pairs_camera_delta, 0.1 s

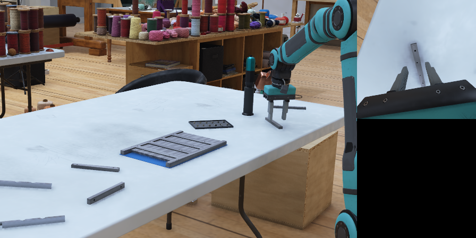R 375 -9 2234, -4 94 32, -97 4 -23, 45. Base. Camera 572, 2 -97 -25

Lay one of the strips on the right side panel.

position x=-2 y=+2 z=-8 rotation rx=-4.8 ry=+0.1 rz=-0.9
